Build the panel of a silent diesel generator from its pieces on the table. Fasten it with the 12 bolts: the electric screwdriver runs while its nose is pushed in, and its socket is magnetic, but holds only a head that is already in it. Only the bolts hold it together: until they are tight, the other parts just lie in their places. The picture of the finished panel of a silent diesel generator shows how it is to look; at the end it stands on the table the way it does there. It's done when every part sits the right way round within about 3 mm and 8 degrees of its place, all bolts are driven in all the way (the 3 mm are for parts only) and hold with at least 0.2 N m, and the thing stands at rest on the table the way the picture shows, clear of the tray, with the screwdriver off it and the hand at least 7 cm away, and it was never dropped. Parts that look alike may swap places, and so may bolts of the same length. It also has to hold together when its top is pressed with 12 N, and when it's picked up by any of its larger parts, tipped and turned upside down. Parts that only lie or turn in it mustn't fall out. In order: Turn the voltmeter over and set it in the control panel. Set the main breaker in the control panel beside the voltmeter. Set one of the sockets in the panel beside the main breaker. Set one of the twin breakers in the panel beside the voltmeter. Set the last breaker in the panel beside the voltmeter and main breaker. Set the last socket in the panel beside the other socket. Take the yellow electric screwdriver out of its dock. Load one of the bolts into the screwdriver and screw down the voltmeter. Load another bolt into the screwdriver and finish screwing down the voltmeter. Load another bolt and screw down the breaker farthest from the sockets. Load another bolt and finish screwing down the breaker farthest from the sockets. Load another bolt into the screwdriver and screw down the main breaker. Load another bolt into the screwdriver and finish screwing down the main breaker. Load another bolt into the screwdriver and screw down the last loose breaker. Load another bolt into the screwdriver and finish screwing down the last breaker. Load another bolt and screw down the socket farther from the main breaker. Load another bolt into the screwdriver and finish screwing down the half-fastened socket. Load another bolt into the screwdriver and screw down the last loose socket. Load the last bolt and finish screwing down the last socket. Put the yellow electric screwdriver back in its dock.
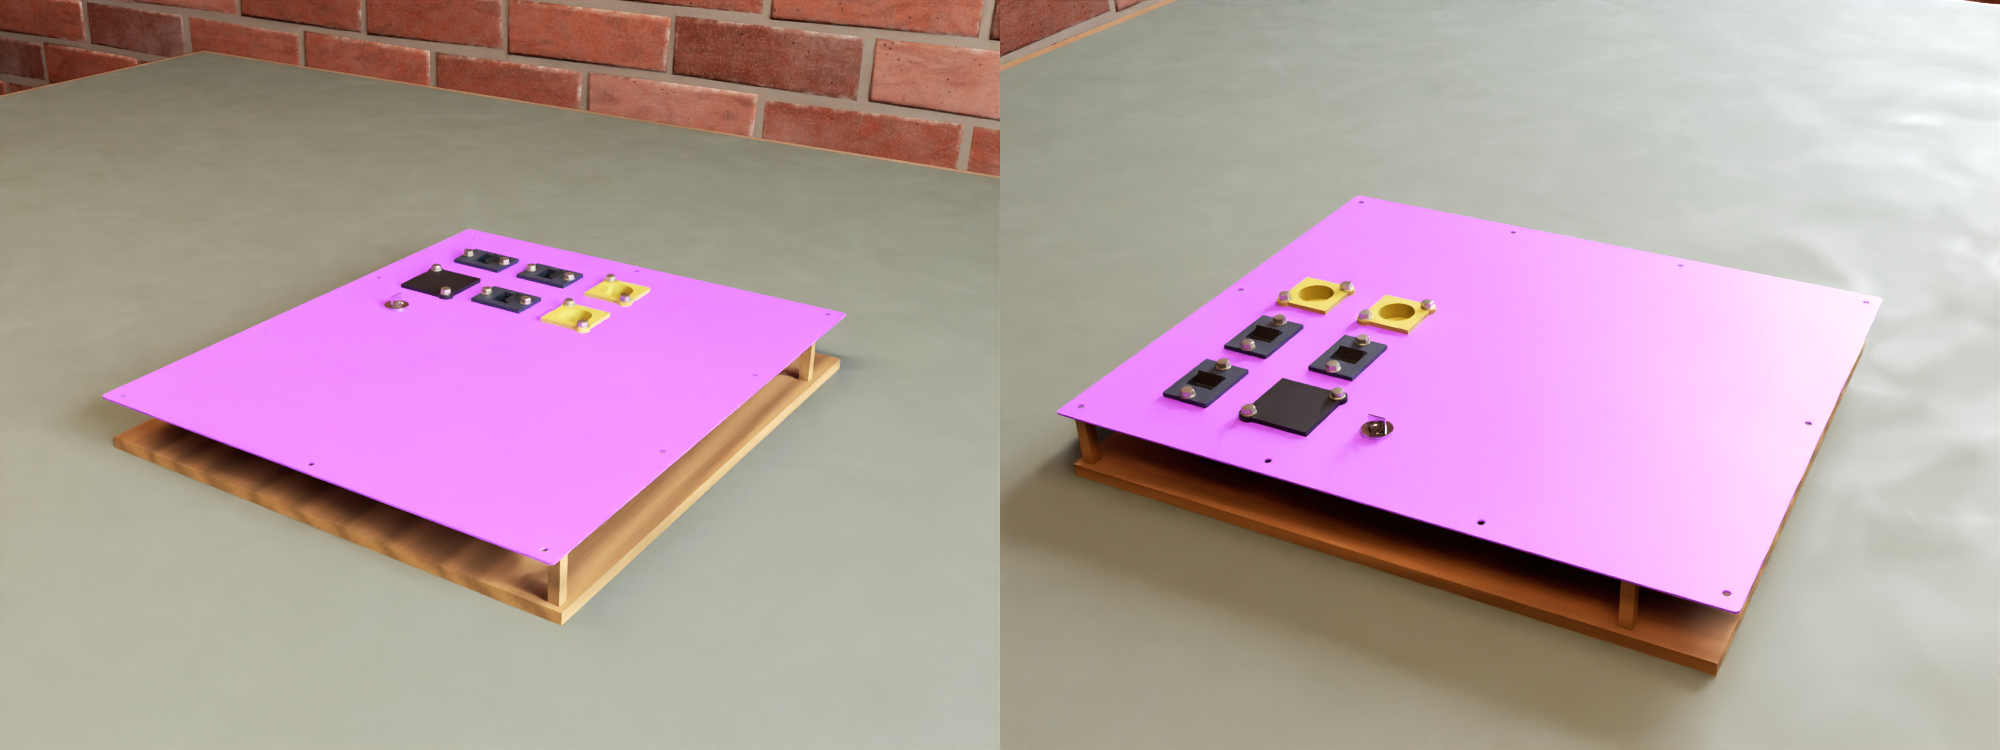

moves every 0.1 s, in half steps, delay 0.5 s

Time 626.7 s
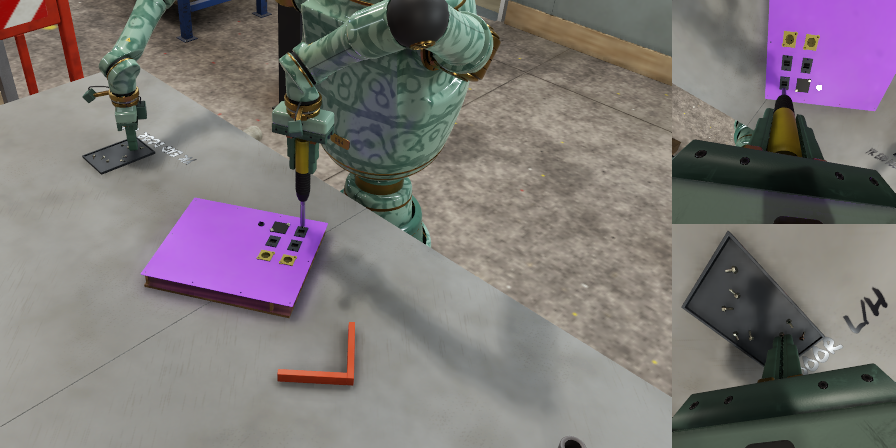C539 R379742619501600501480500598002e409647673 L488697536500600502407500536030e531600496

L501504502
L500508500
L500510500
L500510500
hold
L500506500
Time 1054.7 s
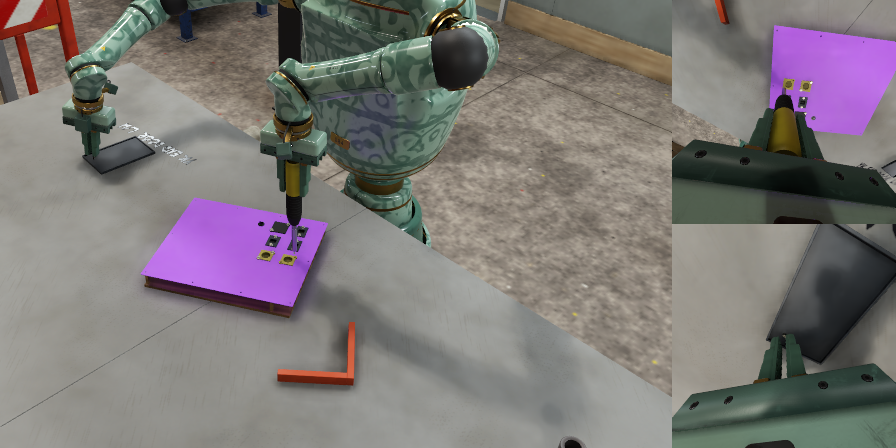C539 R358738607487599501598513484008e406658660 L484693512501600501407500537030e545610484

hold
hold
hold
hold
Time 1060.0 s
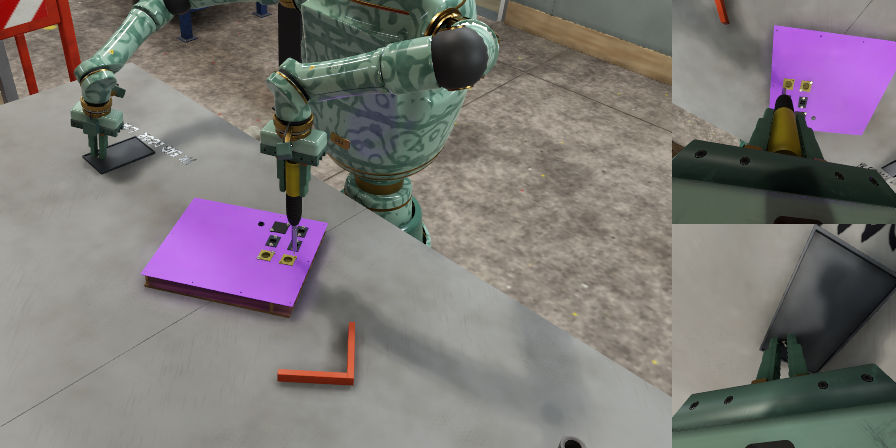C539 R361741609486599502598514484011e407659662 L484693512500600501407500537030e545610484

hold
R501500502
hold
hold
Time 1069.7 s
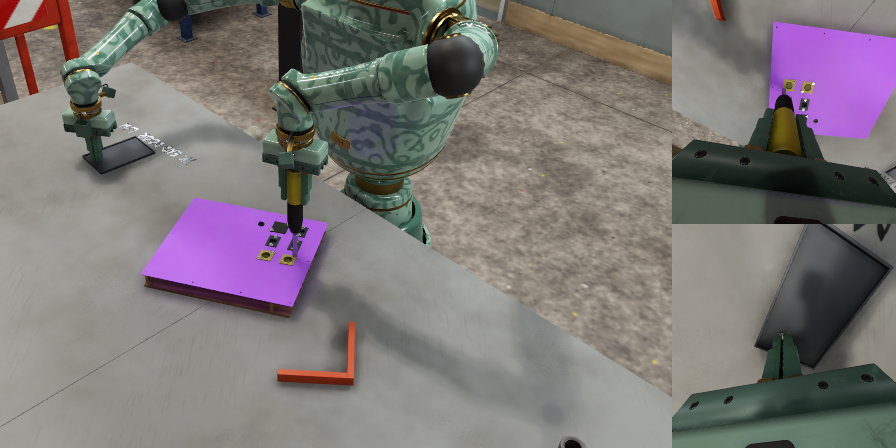C539 R360742606500600500599500485002e406660656 L485698512500600501407499537030e544613483

hold
hold
hold
hold
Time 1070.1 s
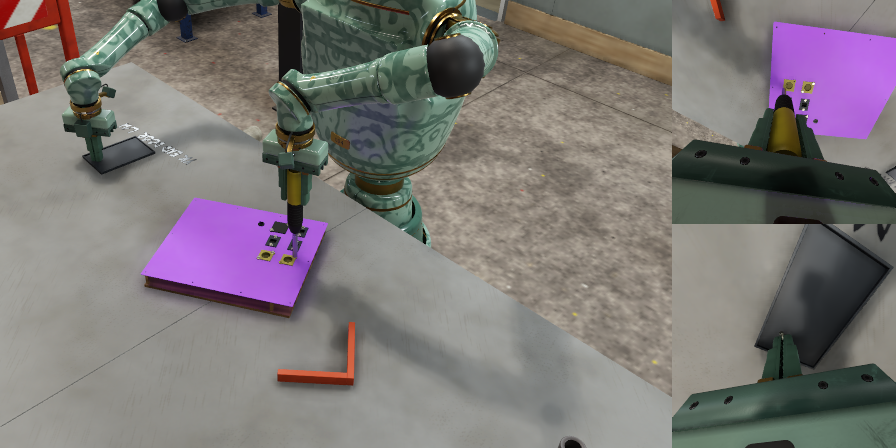C539 R360742606500600500599500485002e406660656 L485699512500600501407499537030e544613483

hold
hold
L503512501
hold
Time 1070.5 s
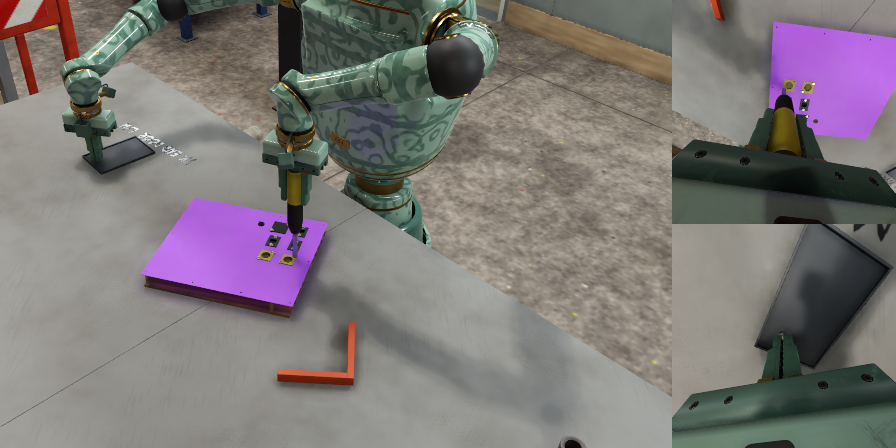C539 R360742606500600500599500485002e406660656 L485699512500600501407499537030e544613483

hold
hold
hold
hold
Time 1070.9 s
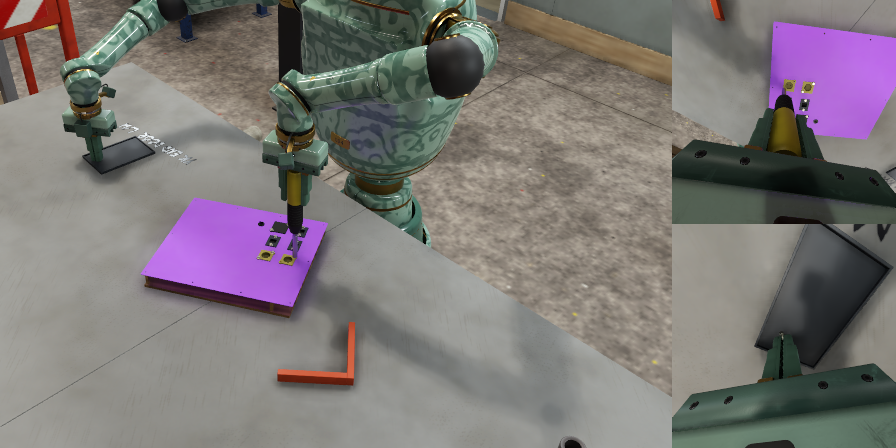C539 R360742606500600500599500485002e406660656 L485699512500600501407499537030e544614483

hold
L503512501
hold
hold
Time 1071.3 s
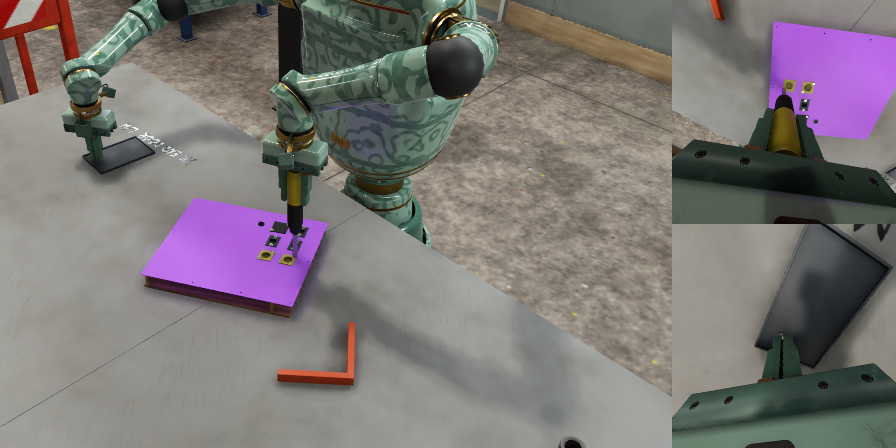C539 R360742606500600500599500485002e406660656 L485699512500600501407499537030e544614483

hold
hold
hold
hold
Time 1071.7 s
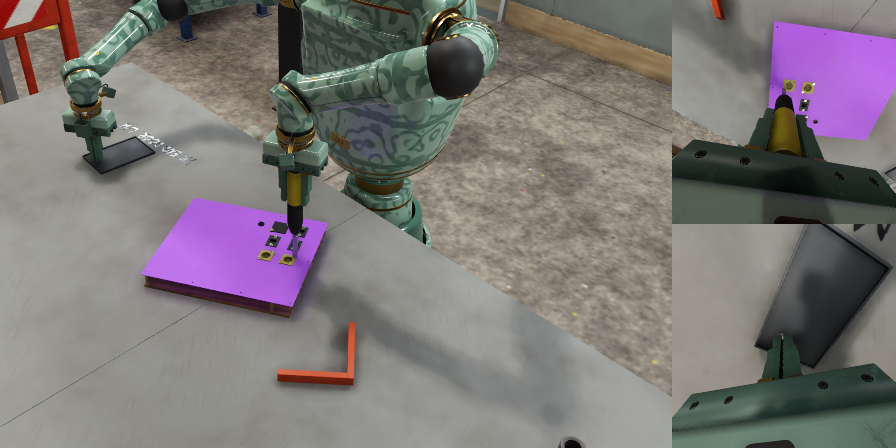C539 R360742606500600500599500485002e406660656 L485699512500600501407499536030e544614483

hold
hold
hold
hold
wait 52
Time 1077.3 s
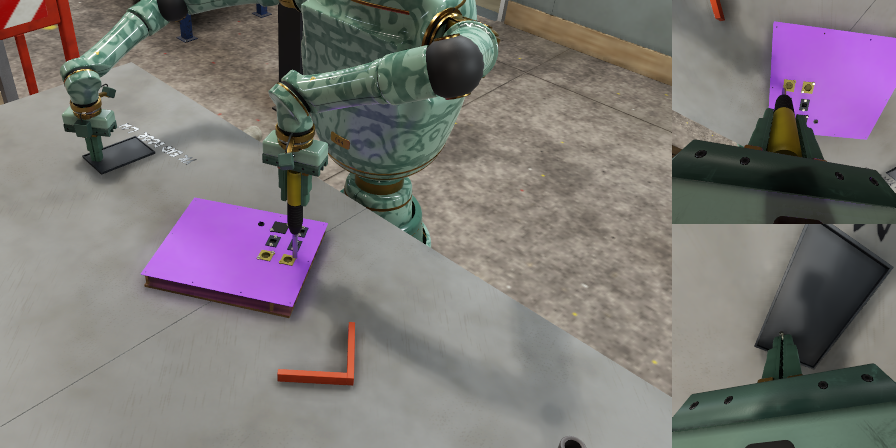C539 R360742606500600500599500485002e406660656 L485699512500600501407500537030e544614483

hold
hold
hold
hold
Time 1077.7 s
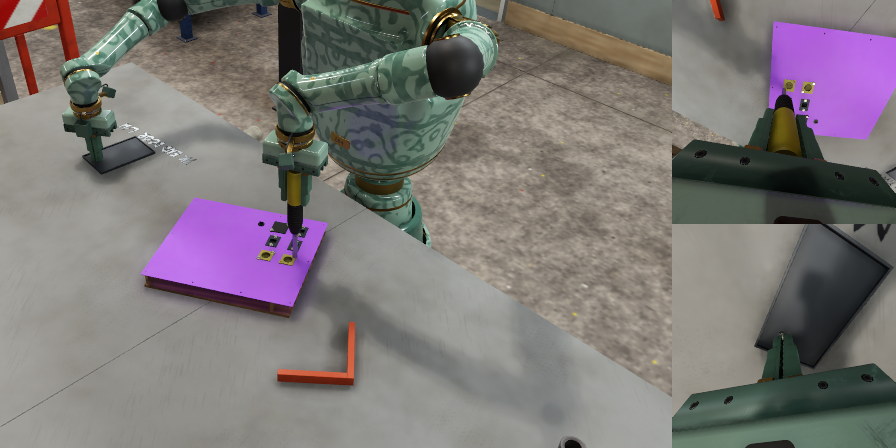C539 R360742606500600500599500485002e406660656 L485699512500600501407500537030e544614483

hold
R500494500 L503508501
R500482500 L503500501
R501468497500498500500 L503484501
R504454495499496498500 L505468501
R508448493498490497500 L503458501
R514454489495482496500 L496456500
R528470476491468493500 L484462500
R540482465487452489500 L469468500
R548490455482440490500 L457472498
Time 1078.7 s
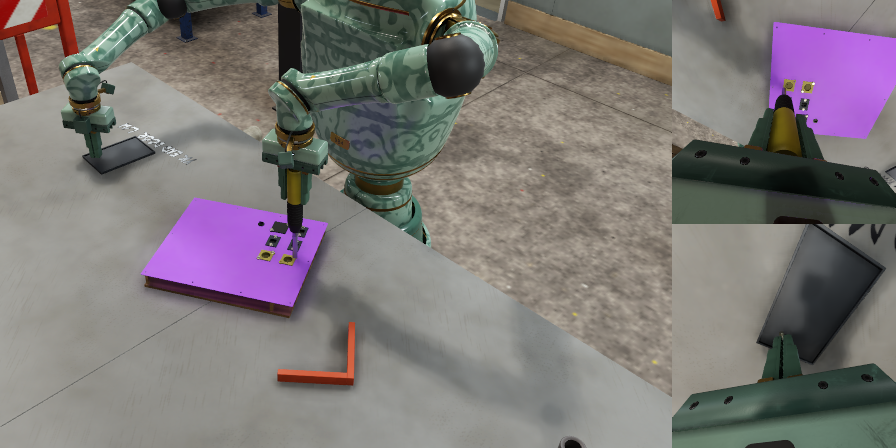C539 R360739606500600500599500485002e405659657 L484698512500600501407500537030e545613483

R554496449478434490500 L447476497500502500500
R558496449474434492500 L442478497
R556494450473434493500 L442480497
R553494452470434497500 L447480497
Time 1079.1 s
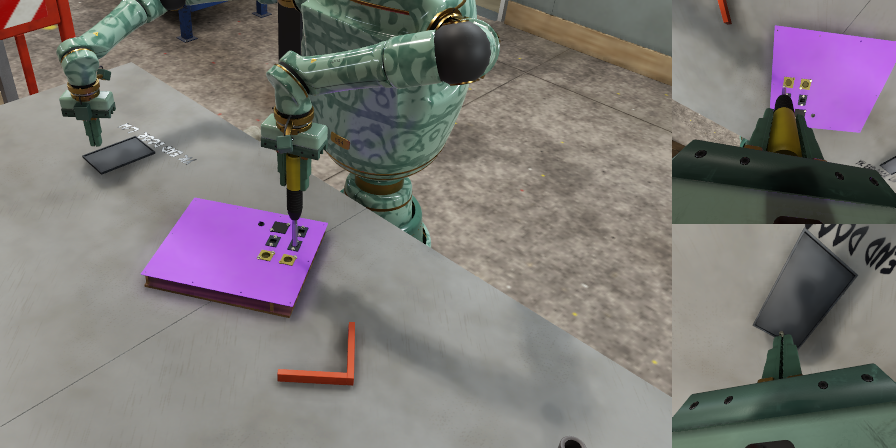C539 R364729602503600496600497500002e405655660 L484689512501600501407500537030e546608485

R555496451468434498500 L452480498
R556496450467436499500 L462484499
R555494448464438503500 L477492500
R555494448464438505500 L490496499
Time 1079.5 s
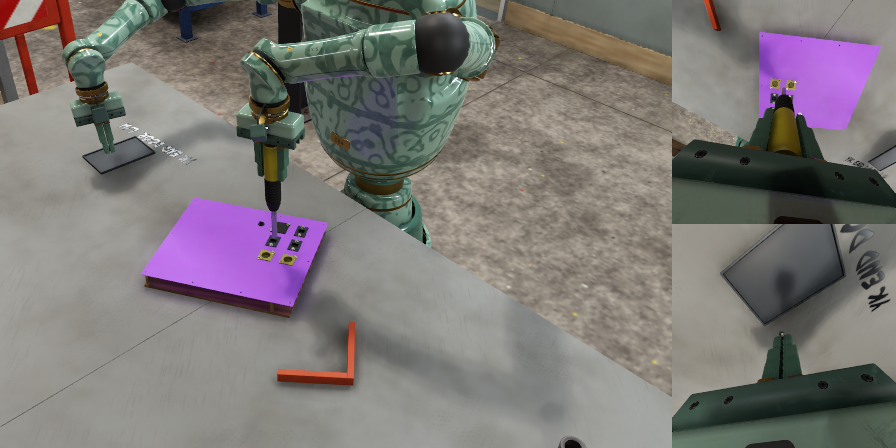C539 R375727592515598485588494547002e405655659 L472684512501600502407500538030e537607488

R555496451462440506500 L497496499500502500500
R555496451458440508500
R556496453457442509500
R557496452455444511500
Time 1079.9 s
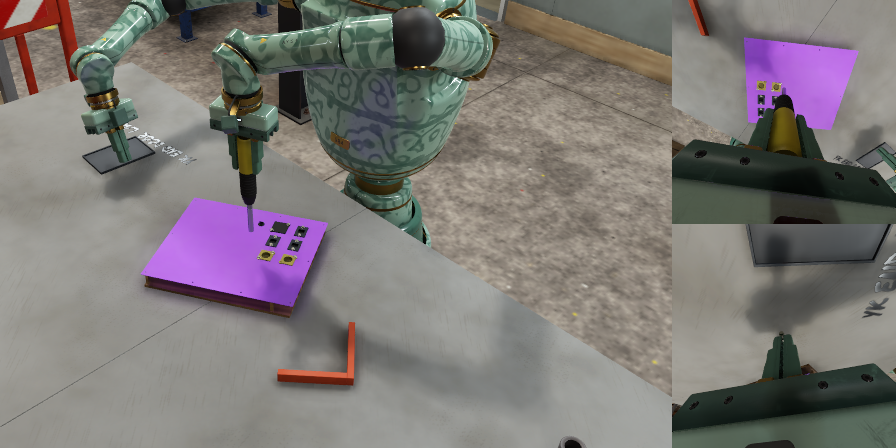C539 R385726582526593475560505580002e405658658 L463681511501600502407500538030e529607492

R555494448454446513500 L503498501499500503500
R553494448451448515500
R555494451449450516500 L500496500500500500500
R553492452449452519500
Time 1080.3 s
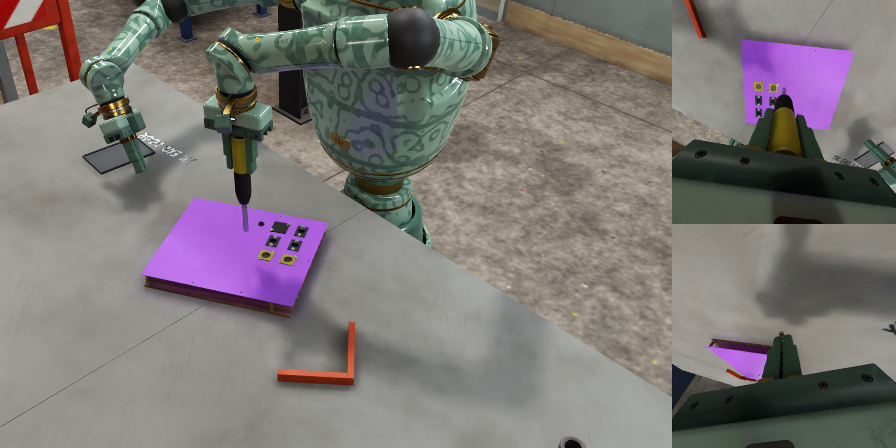C539 R398726570538585463512536593002e406661655 L460680511501600502408500538030e528607493

R553492452447454520500 L501498502
R554494449447458520500
R554494449446460523500
R555494451443462525500
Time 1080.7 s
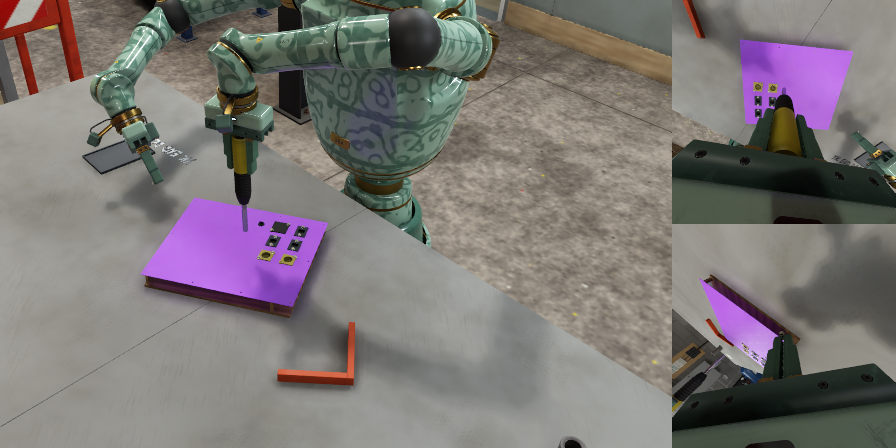C539 R410725559548574453471564571002e407667652 L460680511500600501408499539030e529607492

R553494452441464526500
R553494452441466526500
R553492452440468529500
R553492452440472529500
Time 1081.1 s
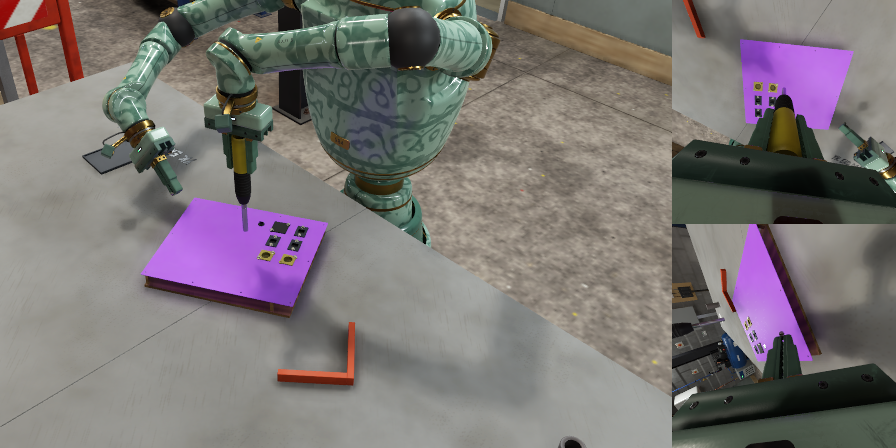C539 R421723549555563445446577533002e410674647 L460680511500600502408500539030e528607493

R552492450440474529500
R552492450439478530500
R551490453440482529500
R549494457450486525500
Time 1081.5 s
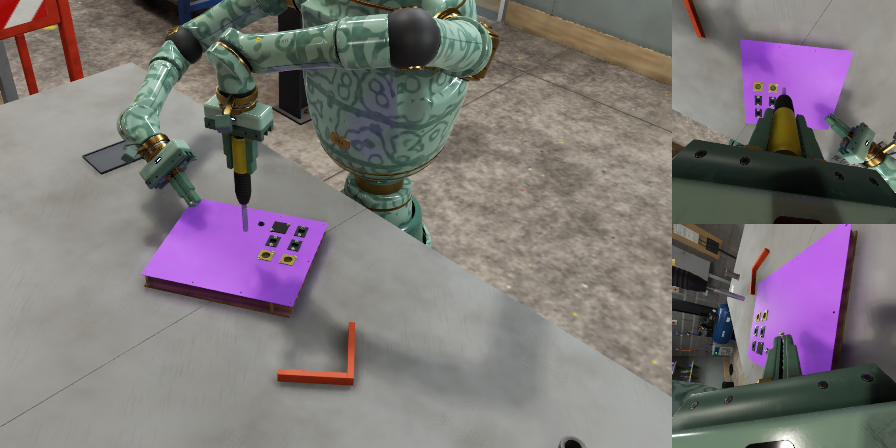C539 R432722538562548438429568483002e414682641 L460680511500600502408500538030e528607493

R545500459466492518500
R540506462480496510500
R538510466
R530510473497500502500
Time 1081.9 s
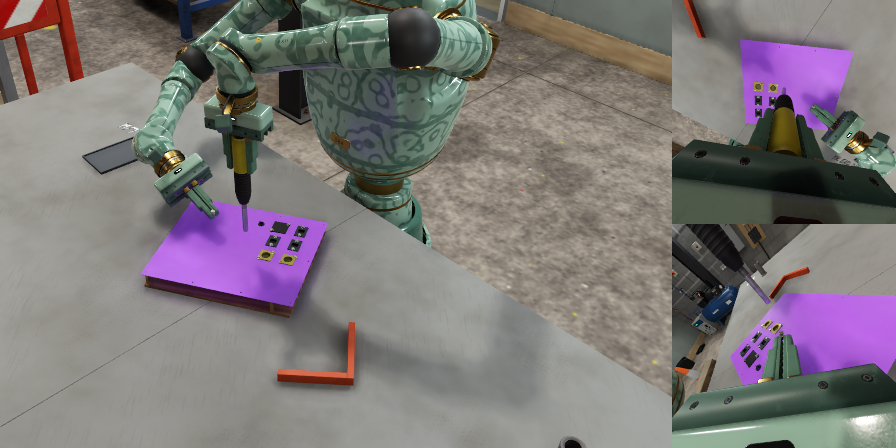C539 R445721526567531432426529440002e422691633 L460680511500600502408500538030e528607493

R521506481
R513502490
hold
hold
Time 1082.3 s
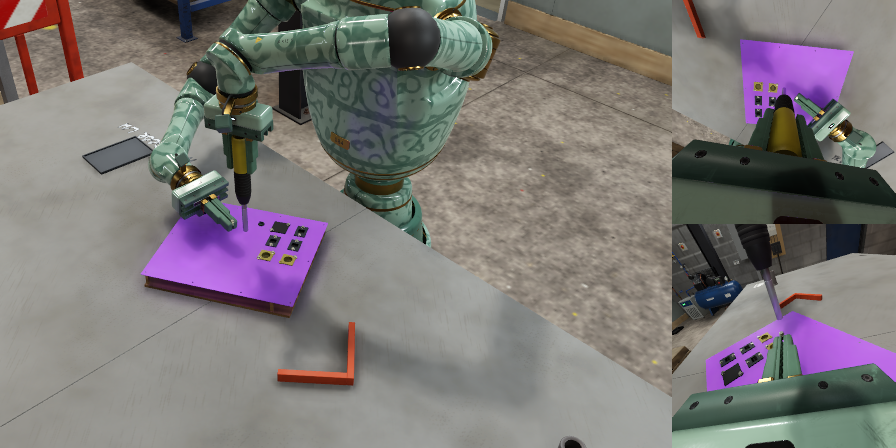C539 R455721517569521430429501430002e429696625 L460680511500600502408500538030e528607493

hold
R501500502
hold
hold
